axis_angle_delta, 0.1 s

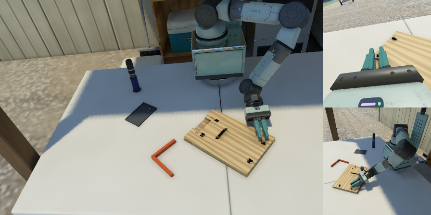R 497 149 819, 94 10 -34, 11 -99 -1, 15. Camera 1205 -51 1654, -72 -19 -67, -10 98 -16

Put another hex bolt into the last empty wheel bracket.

position: -0.1 -0.3 1.6; rotation: -0.15 0.99 0.00 2.5; gripper: 1.1
